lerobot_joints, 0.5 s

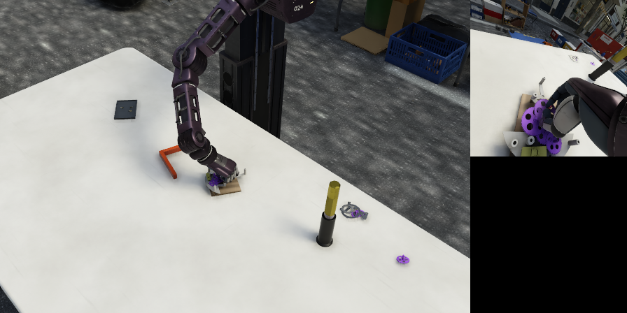R joints -19 51 10 61 103 -65 -86, 262 -457 27, -11 13 -98, 79 61 -1, 0, tips 15 30 91, 16 46 92, 5 37 57, -9 35 51, -18 34 46. Torso joints 771. Base. Camera 1164 -1214 1164, -56 49 -66, 66 75 1
{"j1.pos": -19.1, "j2.pos": 51.4, "j3.pos": 9.9, "j4.pos": 61.3, "j5.pos": 103.4, "j6.pos": -64.6, "j7.pos": -85.5, "grip.pos": 0, "thumb_x.pos": 15.1, "thumb_y.pos": 30.3, "thumb_z.pos": 90.7, "index_x.pos": 15.6, "index_y.pos": 45.8, "index_z.pos": 91.9, "middle_x.pos": 5.0, "middle_y.pos": 37.1, "middle_z.pos": 57.0, "ring_x.pos": -8.5, "ring_y.pos": 34.6, "ring_z.pos": 51.3, "little_x.pos": -18.2, "little_y.pos": 34.0, "little_z.pos": 46.0, "t1.pos": 770.7, "forward.pos": 0.0, "left.pos": 0.0, "turn_left.pos": 0.0}

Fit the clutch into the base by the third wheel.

{"j1.pos": -21.1, "j2.pos": 50.9, "j3.pos": 11.3, "j4.pos": 63.1, "j5.pos": 103.2, "j6.pos": -62.2, "j7.pos": -82.6, "grip.pos": 0, "thumb_x.pos": 15.1, "thumb_y.pos": 33.2, "thumb_z.pos": 89.2, "index_x.pos": 15.8, "index_y.pos": 43.4, "index_z.pos": 90.5, "middle_x.pos": 4.9, "middle_y.pos": 37.2, "middle_z.pos": 57.0, "ring_x.pos": -8.6, "ring_y.pos": 34.7, "ring_z.pos": 51.3, "little_x.pos": -18.0, "little_y.pos": 34.0, "little_z.pos": 45.8, "t1.pos": 770.6, "forward.pos": 0.0, "left.pos": -0.1, "turn_left.pos": 0.0}
